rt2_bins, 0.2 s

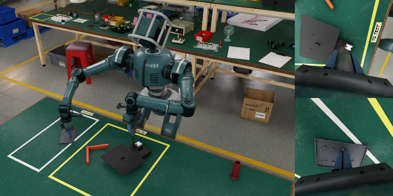R 529 -331 15, 0 1 -100, 54 84 0, 2. L 434 87 157, -1 -1 -100, -98 17 0, 37. Base. Camera 1549 816 1202, -74 -42 -53, -49 87 -1

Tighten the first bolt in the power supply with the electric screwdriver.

0 128 128 128 128 128 128 255 128 128 130 128 128 128 255 128 128 128
